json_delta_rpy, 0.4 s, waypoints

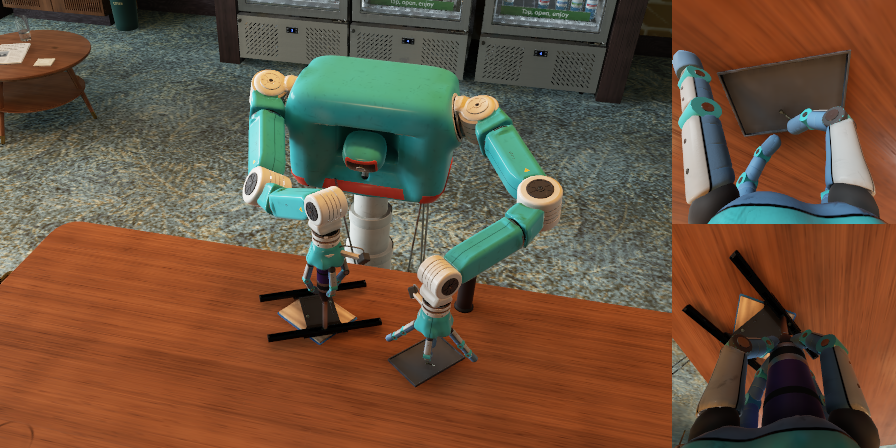R 512 11 154, 2 1 -100, 58 -81 0, 23, tips 0 -16 122, 18 0 122, 0 21 122, -18 0 122. L 536 257 45, 0 0 -100, -100 6 0, 15, tips 0 14 111, 94 0 110, 0 -14 111, -95 0 110. Base. Camera 1626 329 1156, -79 -21 -58, -26 96 1

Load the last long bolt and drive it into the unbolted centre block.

{"right": {"position": {"x": -0.5, "y": 0.2, "z": 2.1}, "rotation": {"roll": -0.1, "pitch": 0.2, "yaw": 0.0}, "grip": 0.06, "thumb": {"thumb_x": 0.0, "thumb_y": 22.1, "thumb_z": -14.9}, "index": {"index_x": -35.3, "index_y": 9.0, "index_z": -28.4}, "middle": {"middle_x": -1.0, "middle_y": -40.0, "middle_z": -36.0}, "ring": {"ring_x": 34.9, "ring_y": 8.0, "ring_z": -27.9}}, "left": {"position": {"x": -0.1, "y": -0.2, "z": -0.4}, "rotation": {"roll": -0.1, "pitch": -0.2, "yaw": 0.0}, "grip": 0.11, "thumb": {"thumb_x": 0.0, "thumb_y": -0.6, "thumb_z": -0.2}, "index": {"index_x": 2.9, "index_y": 0.0, "index_z": -2.0}, "middle": {"middle_x": 0.0, "middle_y": 0.1, "middle_z": -0.9}, "ring": {"ring_x": -2.2, "ring_y": 0.0, "ring_z": -2.2}}, "base": {"forward": 0.5, "left": 0.0, "turn_left": 0.0}}
